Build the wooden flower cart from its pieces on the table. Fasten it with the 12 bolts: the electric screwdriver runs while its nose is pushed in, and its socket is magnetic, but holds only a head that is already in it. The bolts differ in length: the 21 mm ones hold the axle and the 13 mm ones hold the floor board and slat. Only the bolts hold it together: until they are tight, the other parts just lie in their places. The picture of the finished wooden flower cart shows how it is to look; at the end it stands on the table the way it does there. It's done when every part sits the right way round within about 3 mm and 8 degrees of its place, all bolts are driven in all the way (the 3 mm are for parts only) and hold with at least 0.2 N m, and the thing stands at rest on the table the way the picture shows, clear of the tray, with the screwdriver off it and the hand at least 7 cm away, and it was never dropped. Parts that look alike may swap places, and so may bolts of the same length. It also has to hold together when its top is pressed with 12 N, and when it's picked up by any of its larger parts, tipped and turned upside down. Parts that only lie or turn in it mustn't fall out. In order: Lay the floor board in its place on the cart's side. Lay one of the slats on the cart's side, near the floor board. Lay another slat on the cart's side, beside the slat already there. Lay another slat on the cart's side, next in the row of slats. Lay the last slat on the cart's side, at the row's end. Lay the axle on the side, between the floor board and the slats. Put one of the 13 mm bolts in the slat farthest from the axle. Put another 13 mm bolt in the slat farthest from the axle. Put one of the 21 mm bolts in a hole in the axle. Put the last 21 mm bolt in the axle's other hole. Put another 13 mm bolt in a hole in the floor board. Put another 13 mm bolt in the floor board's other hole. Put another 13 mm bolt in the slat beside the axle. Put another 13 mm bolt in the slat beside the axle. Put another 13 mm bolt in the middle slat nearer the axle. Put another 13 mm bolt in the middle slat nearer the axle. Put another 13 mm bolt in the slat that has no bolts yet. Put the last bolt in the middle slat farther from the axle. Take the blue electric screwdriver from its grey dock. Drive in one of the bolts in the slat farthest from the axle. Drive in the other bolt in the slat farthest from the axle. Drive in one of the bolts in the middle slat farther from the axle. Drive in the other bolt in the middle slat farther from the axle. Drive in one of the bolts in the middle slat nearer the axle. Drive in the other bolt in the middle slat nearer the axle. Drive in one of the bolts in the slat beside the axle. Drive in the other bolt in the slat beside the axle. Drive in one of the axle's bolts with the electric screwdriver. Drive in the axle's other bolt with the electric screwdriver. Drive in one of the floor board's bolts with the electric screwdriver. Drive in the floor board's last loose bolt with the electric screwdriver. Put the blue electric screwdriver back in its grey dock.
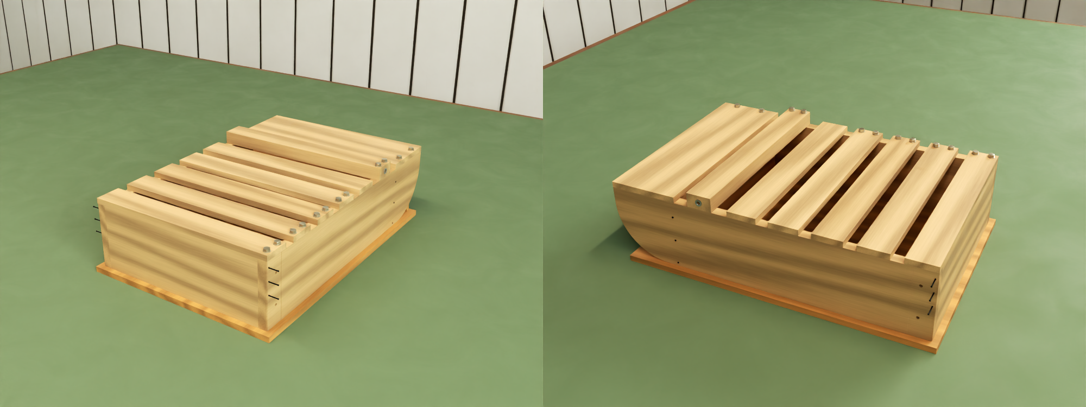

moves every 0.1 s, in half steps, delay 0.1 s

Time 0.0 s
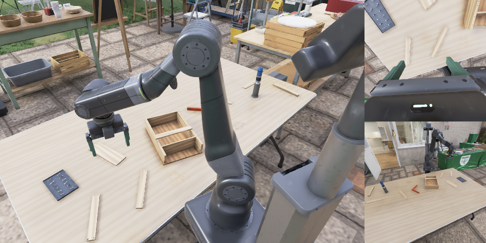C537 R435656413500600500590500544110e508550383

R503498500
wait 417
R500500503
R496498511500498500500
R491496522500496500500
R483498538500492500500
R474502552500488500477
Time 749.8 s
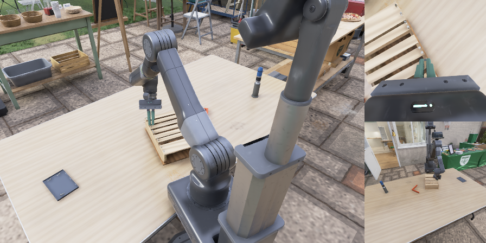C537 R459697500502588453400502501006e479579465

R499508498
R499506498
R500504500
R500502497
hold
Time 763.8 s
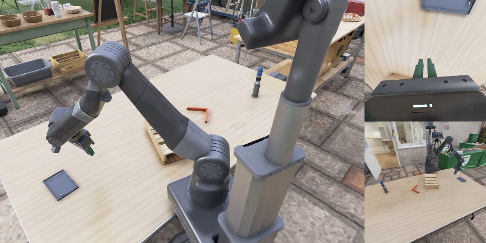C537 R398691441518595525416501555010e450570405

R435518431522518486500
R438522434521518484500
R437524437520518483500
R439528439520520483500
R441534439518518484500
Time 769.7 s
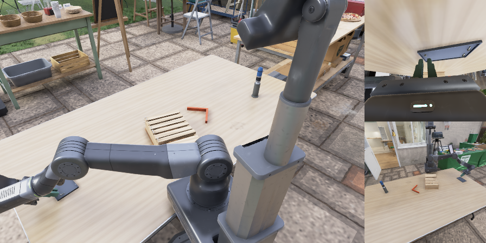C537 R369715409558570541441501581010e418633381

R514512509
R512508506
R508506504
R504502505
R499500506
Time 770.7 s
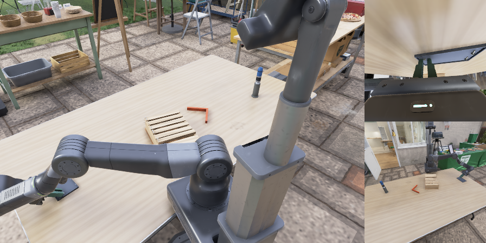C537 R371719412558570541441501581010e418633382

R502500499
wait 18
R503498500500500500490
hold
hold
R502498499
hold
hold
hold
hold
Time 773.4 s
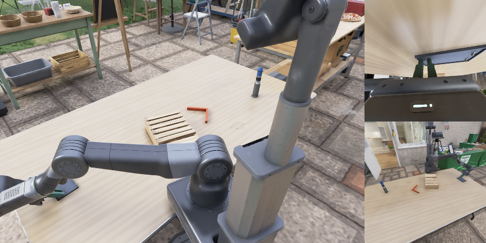C537 R371719412558570541441501581006e418633382

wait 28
R502492499
R504484502500500503500
R510472507498498504500
R518462517495494506500
R526452528492490509500
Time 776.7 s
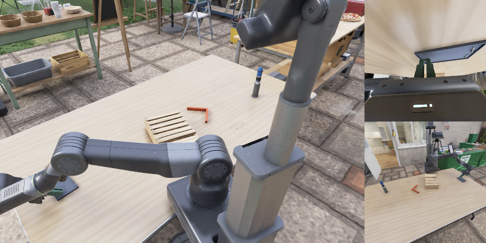C537 R372716412557571541441500580006e418628382

R537446539488488514500
R549446551483484518500
R556450561482482519500
R559456565480482520500
R561460567480480520500
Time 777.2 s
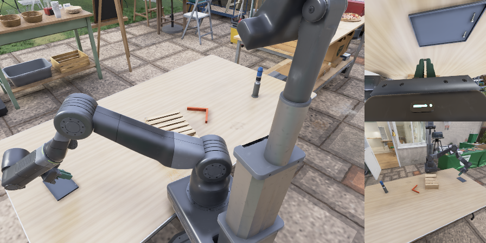C537 R382703424541583538431501572006e429597390

R560462570479480518500
R560466570476480518500
R563472567476482518500
R569474565476482515500
R569478568476480515500
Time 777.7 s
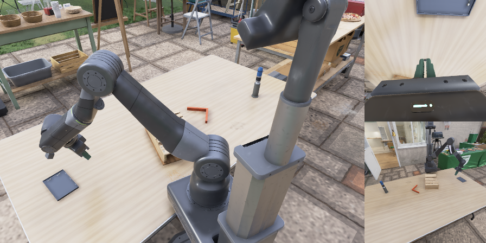C537 R397694443520595525419502558006e447573405

R567480572475480514500
R567480572475480514500
R567480569474480512500
R568484564474482512500
R567488562474482509500
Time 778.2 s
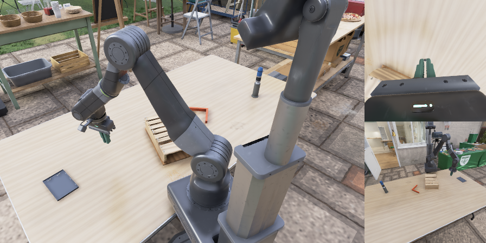C537 R415689462504600504409502542006e463563421

R571490564473480508500
R573492567473480508500
R575496569472480506500
R576500568472480506500
R575502569472480506500
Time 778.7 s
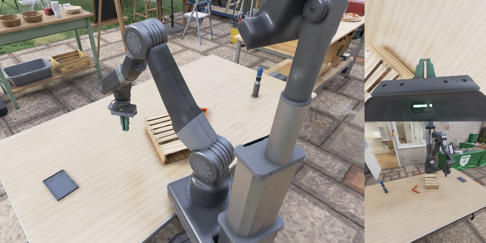C537 R433687480498598479403503524006e473564439

R573506567471480505500
R568514564472482503500
R561520554476484501500
R551524541480486500500
R537526529484488499500
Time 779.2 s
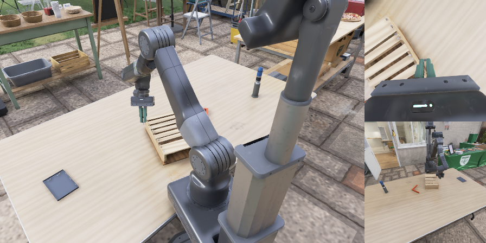C537 R451690498500589455400504506006e478575460

R522526519
R510522510
R507514502500500500500
R504508499
hold
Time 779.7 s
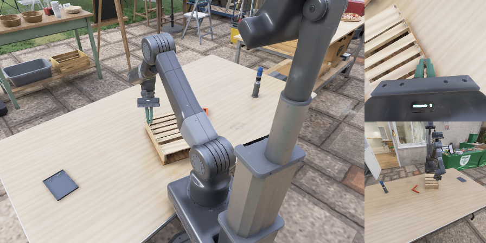C537 R457696503503586448400504501006e478583468

hold
hold
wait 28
R502500499
R502504496
R502506496
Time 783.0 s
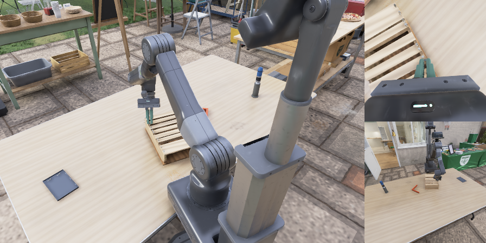C537 R457697503503586448400504501006e478584468

R500506497
R502504499
R500504500
hold
R500500497
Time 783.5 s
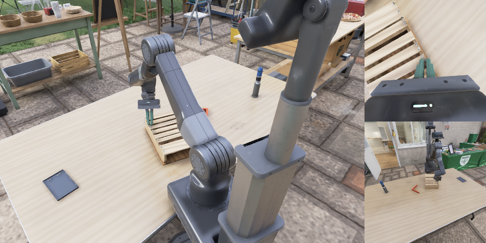C537 R457698503503586448400504501006e477584469

hold
hold
R503500498
R503500500
hold
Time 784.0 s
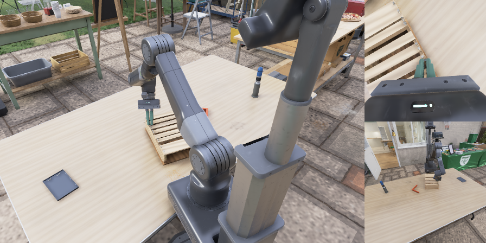C537 R457698503503586448400504501006e477584469

R501500502
R498500501
R497498500
hold
R499498496
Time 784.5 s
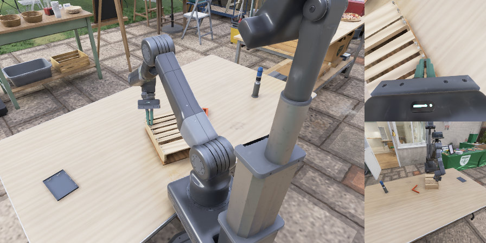C537 R457699503503586448400504501006e477585469

R499500496
R499502496
R499504498
hold
hold
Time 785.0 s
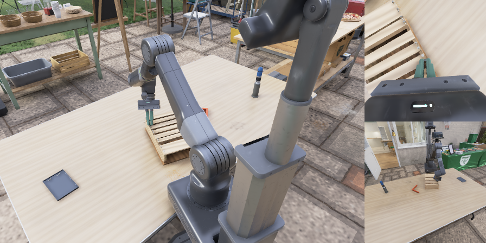C537 R457699503504586448400505501006e477585469

hold
hold
hold
hold
hold
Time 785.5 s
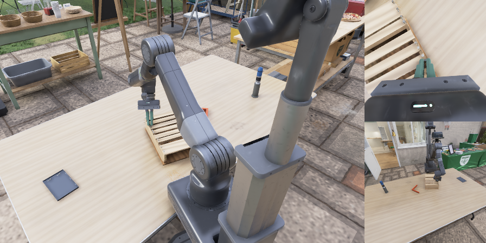C537 R457699503504586448400505501006e477585469

hold
hold
hold
hold
hold
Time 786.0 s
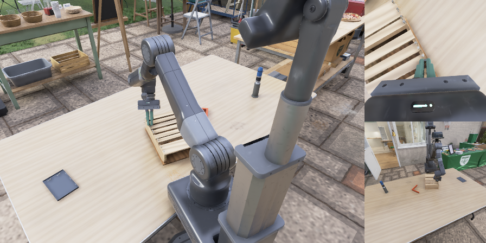C537 R457699503504586448400505501006e477585469

hold
hold
hold
hold
hold
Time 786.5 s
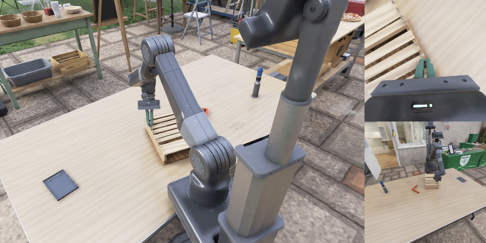C537 R457699503504586448400505501006e477585469

hold
hold
hold
hold
hold
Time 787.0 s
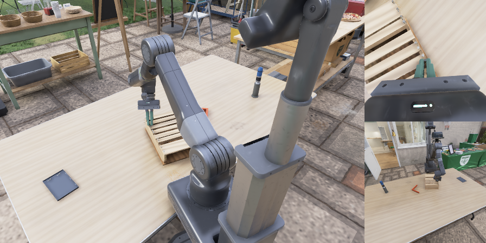C537 R457699503504586448400505501006e477585469

hold
hold
hold
hold
hold
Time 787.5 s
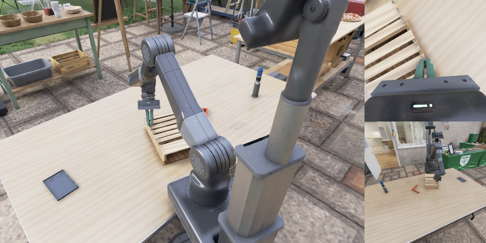C537 R457699503504586448400505501006e477585469

hold
hold
hold
hold
hold
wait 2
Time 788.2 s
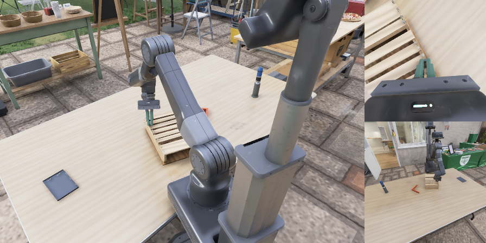C537 R457699503504586448400505501006e477585469

hold
hold
hold
hold
hold
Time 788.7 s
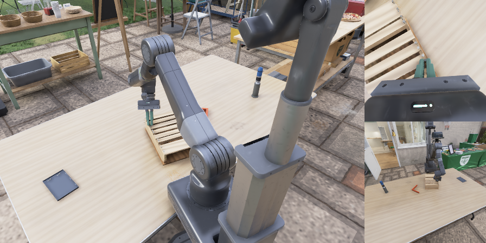C537 R457699503504586448400505501006e477585469

hold
hold
hold
hold
hold
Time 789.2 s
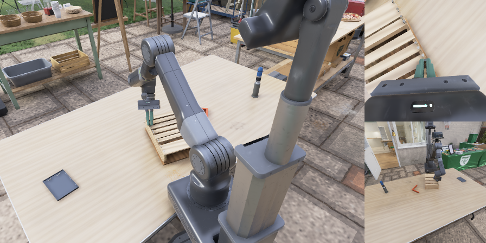C537 R457699503504586448400505501006e477585469

hold
hold
hold
hold
hold
hold
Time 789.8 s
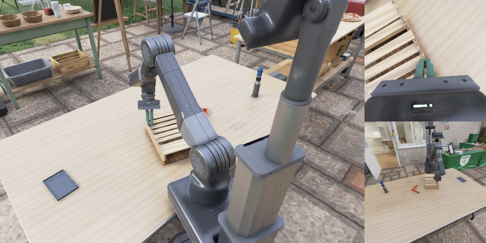C537 R457699503504586448400505501006e477585469

hold
hold
hold
hold
hold
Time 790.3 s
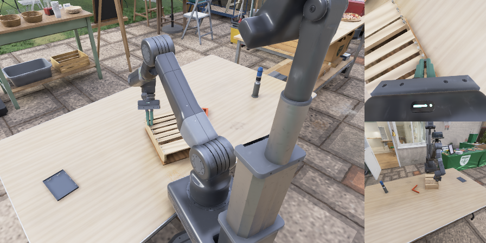C537 R457699503503586448400504501006e477585469

hold
hold
hold
hold
hold
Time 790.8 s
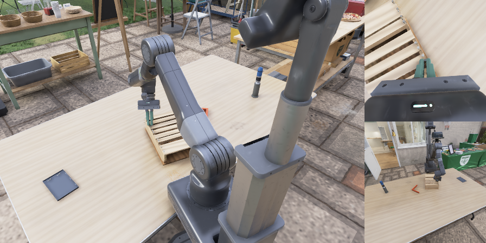C537 R457699503503586448400504501006e477585469

hold
hold
hold
hold
hold
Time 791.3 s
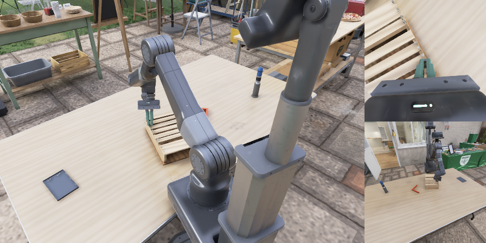C537 R457699503503586448400504501006e477585469

hold
hold
hold
hold
R500500497500500500514
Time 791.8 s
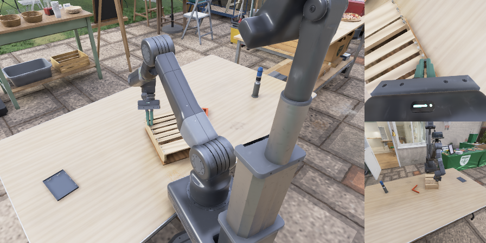C537 R457699503503586448400504501006e477585469

R500500497500500500504
hold
hold
R500498497
hold
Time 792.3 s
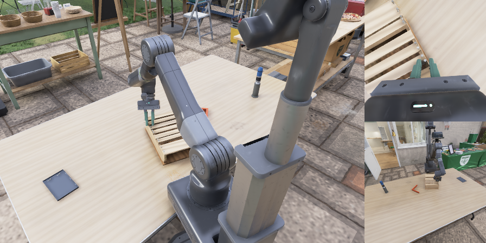C537 R457700503504586448400505501010e477585469

hold
R502494499
R502488499501502502500
R496482498503508500500
R488478494504514499500
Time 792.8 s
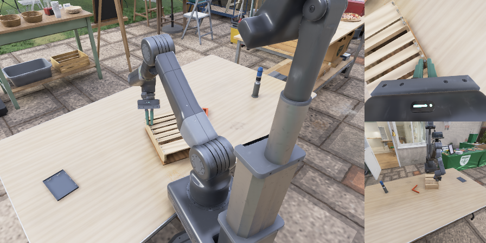C537 R457698503502586449400504502010e477584469

R479474488509524498500
R468472484514536499500
R459476479518548497500
R451484475518556494500
R448488474518560491500
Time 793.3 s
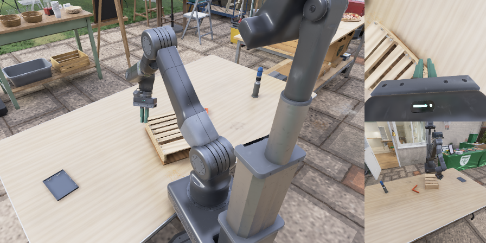C537 R449692499490591460406504534010e479575461

R449490476520562490500
R452492473520562487500
R453496471518562484500
R451496469514564482500
R453496471511564482500
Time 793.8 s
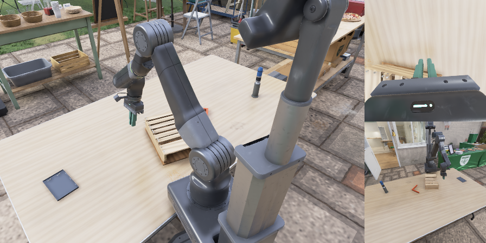C537 R434691491486598486445504584010e475565444

R453496471510564480500
R455500471509564478500
R456502468506564478500
R457502467502564479500
R456502465499564478500
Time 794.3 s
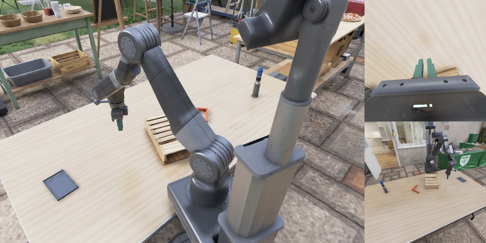C537 R422691484500600497496503600010e467566436

R458502464496564478500
R457504463494562479500
R454508459492562479500
R453510458488564481500
R455510457487564482500
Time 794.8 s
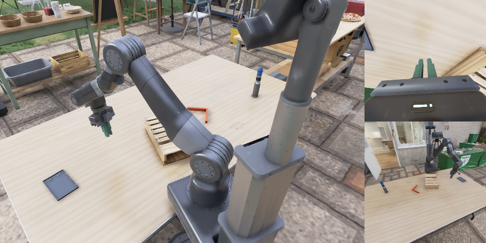C537 R410692473516598487552503585010e455574433

R455508461484564485500
R453508461482564486500
R451510462480562487500
R451510462478562491500
R449512463478564494500
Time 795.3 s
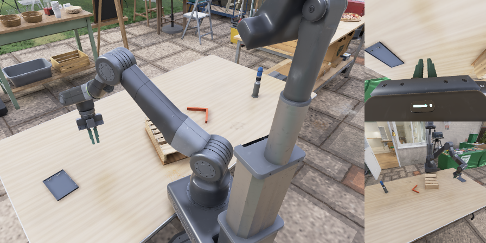C537 R395696462513591460593503536010e445587437

R451512465478564497500
R447512467477564500500
R446510468477564502500
R443512468478564504500
R444516469478564507500
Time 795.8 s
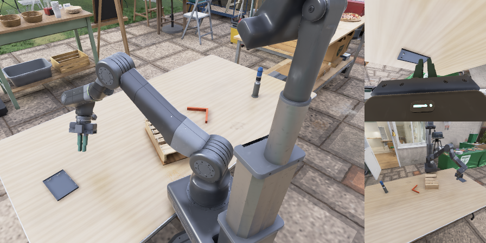C537 R382699453488581443599502483010e444591440

R445520471478564511500
R448522474480564513500
R452524476482560513500
R460528480487554512500
R472528486491544512500
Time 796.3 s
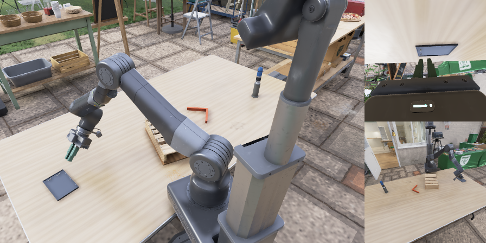C537 R367706445447566447571501430010e444592441

R484526492494534509500
R493520498496520505500
R497514500498508504500
R500506500
hold
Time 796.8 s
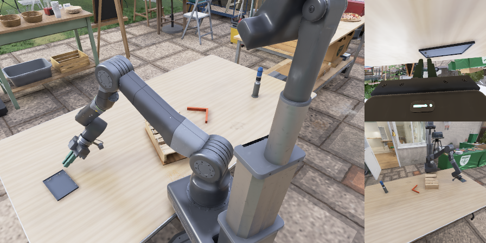C537 R364711444435562455558501419010e442594441

hold
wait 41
R498500497
R486508485499500498500
R473518475498500497500
R473522475
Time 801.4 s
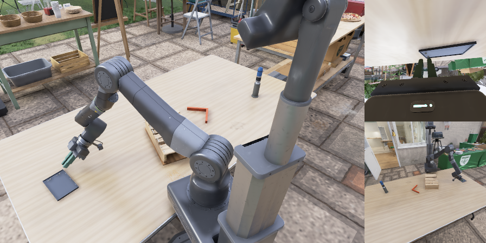C537 R362712443436562455558501419010e441595441

R481518482
R486514488
R488514491
R492508493
R498504494
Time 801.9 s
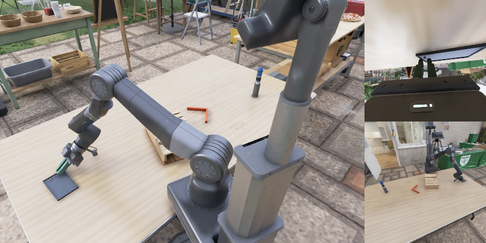C537 R357717438436562454558500419010e437601438

R502500493
R505500494
R505502494
R506504495
R506506498
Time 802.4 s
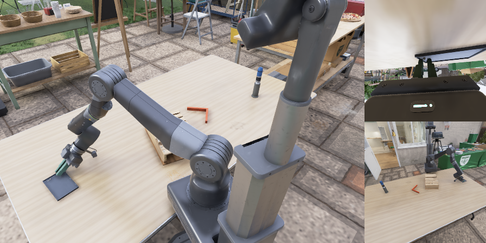C537 R356718438436562455558500419010e437601438

hold
R504504499
hold
hold
hold
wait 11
